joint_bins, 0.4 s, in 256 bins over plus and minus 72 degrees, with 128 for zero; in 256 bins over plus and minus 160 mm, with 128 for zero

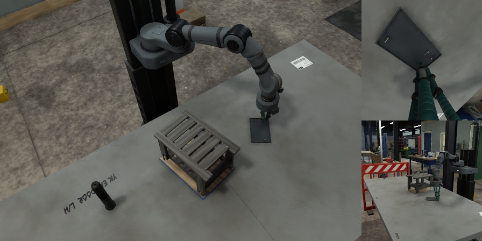R joints -24 -1 69 76 2 42 43, 586 291 27, -6 12 -99, -63 -77 -5, 14. Torso joints 801. Base. Camera 1176 -459 1242, -54 26 -80, 53 84 -8

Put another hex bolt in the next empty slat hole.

128 128 130 127 129 127 128 27 128 128 128 128
